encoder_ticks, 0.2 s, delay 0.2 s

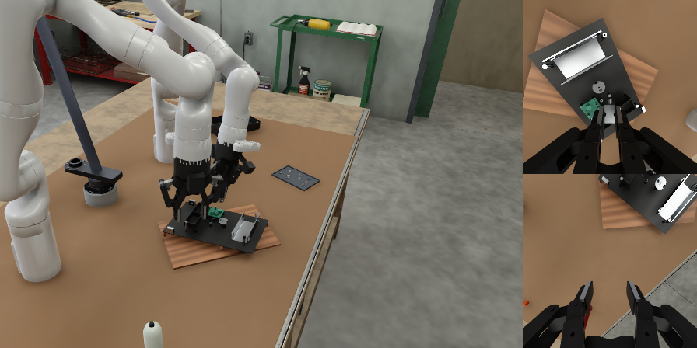R joints -2 19 -17 96 5 69 112, 452 -254 250, -5 0 -100, 79 61 -4, 49. L joints 59 35 39 101 -46 58 28, 413 -2 143, -8 -27 -96, -41 -87 28, 14. Camera 830 -972 829, -25 82 -51, 94 33 6
2024,2260,1855,3142,2108,2830,3318,49,2720,2446,2496,3200,1522,2706,2363,14

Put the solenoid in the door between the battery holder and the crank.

2009,2235,1851,3175,2111,2792,3351,49,2950,2559,2740,3182,1494,2769,2085,0
